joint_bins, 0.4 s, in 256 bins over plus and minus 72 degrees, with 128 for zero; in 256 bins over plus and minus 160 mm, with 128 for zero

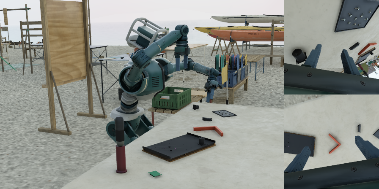R joints 131 45 -87 99 -54 115 -117, 361 -206 1112, 0 0 -100, 0 100 0, 110. L joints 97 78 -103 115 -59 60 63, 397 236 839, 6 -62 -78, 58 -62 54, 49. Torso joints 253. Base. Camera 1066 -2110 1379, -44 87 -20, 90 45 -3

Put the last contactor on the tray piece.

128 128 128 129 128 128 128 255 124 132 126 122 147 150 157 114 130 128 128 128
